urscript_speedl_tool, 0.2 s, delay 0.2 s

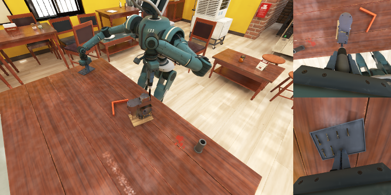R -598 742 1169, -1 100 0, 54 0 84, 3. L 22 444 613, -1 100 -2, -37 1 93, 30. Base. Camera 766, 0 70 72, 100 -1 0

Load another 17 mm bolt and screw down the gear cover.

speedl(in_tool([-0.106, -0.020, -0.097, 0.15, -0.26, -0.60]), a=5) # right
rq_move(255) # right
speedl(in_tool([0.005, 0.020, -0.114, 0.01, -0.02, -0.09]), a=5) # left
rq_move(254) # left
set_base([0.000, 0.000, 0.00])
